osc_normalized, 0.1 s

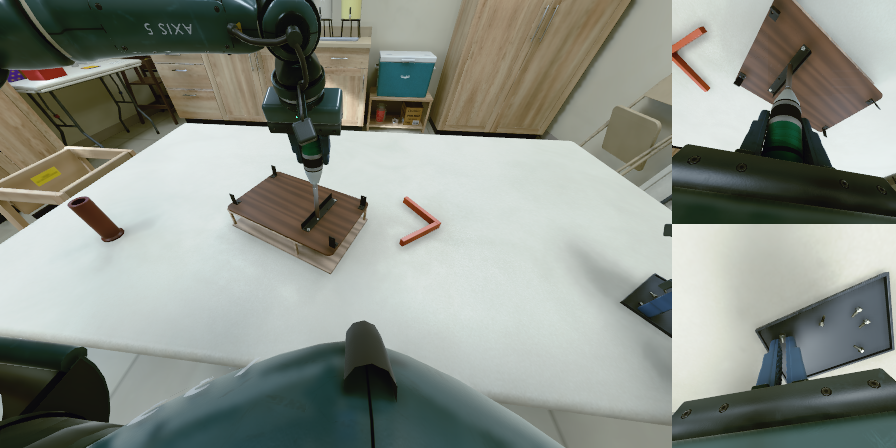R 364 -581 15, 0 0 -100, 36 -93 0, 7. L 495 93 227, 34 0 -94, 0 100 0, 37. Base. Head 6 45. Camera 110 9 436, 70 7 -71, 10 -99 0

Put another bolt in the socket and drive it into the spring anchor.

[0.000, 0.000, 0.000, 0.000, 0.000, 0.000, 0.84, 0.000, 0.000, 0.000, 0.000, 0.000, 0.000, 0.99, 0.000, 0.000, 0.000, 0.000, 0.000]
